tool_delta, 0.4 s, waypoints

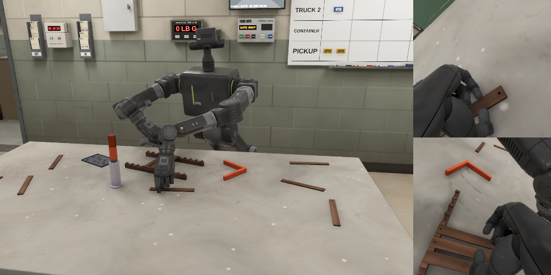R -211 529 1487, 19 96 19, 81 -5 -58, 15, tips 17 26 106, 17 68 108, 6 43 74, -10 40 66, -21 39 59. L -181 622 1245, 0 100 1, 8 -1 100, 7, tips 18 -31 106, 18 -63 107, 6 -43 65, -10 -41 58, -21 -41 53. Base. Camera 618, 0 31 95, 100 1 0

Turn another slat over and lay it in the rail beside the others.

R498480473484519508501t500499500i499501500m500500500r500500500l500500500 L500500499500500500493t501495498i501506498m500499498r500499499l500499498 B500500500
